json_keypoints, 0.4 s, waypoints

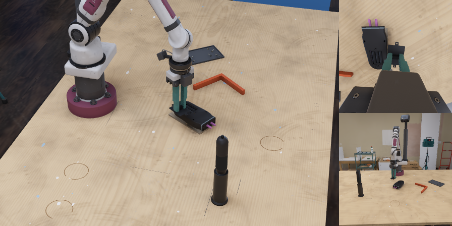R 329 -60 94, 0 -1 -100, -60 -80 1, 17. Camera 686 -1460 1160, -21 77 -60, 96 26 -1
{"arm": {"points": [329.4, -58.4, 213.8, 339.8, -45.1, 93.6, 318.0, -74.6, 94.1]}}

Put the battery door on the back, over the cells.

{"arm": {"points": [336.3, 4.6, 193.1, 341.3, 13.8, 73.1, 330.9, -3.3, 73.1]}}
